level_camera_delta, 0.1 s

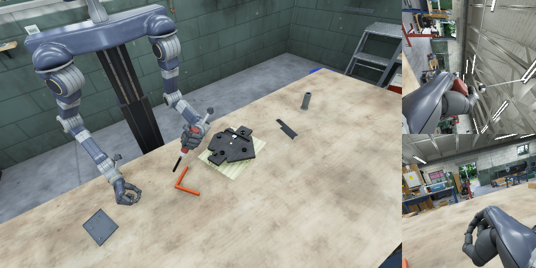R -352 738 412, 84 51 -19, -4 -29 -96, 0, tips 18 39 106, 20 51 107, 6 45 63, -10 43 56, -22 42 51. L -134 453 504, -64 -66 -39, -51 -2 86, 0, tips 36 -63 102, 19 -34 72, 6 -33 71, -9 -30 65, -22 -30 63. Base. Camera 829, -8 68 73, 99 12 0

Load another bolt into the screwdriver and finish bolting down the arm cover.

R542499518497503489501t501503499i501496498m500500501r500500500l500500500 L500500500500500500501t498498499i502491484m500488486r498487487l500490485 B500500500
